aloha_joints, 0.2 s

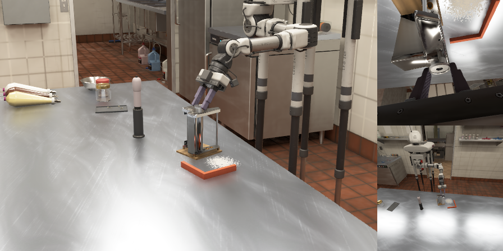R joints -97 90 93 92 100 52 -16, 711 469 188, 57 18 -80, -31 95 -1, 38. Torso joints 667. Base. Camera 1357 2042 648, -34 -89 -30, -93 36 -1
[-1.698, 1.564, 1.617, 1.607, 1.740, 0.906, -0.287, 0.34, 0.667, 0.000, 0.000, 0.000]

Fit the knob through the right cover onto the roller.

[-1.709, 1.557, 1.626, 1.627, 1.781, 0.880, -0.308, 0.25, 0.667, 0.000, 0.000, 0.000]
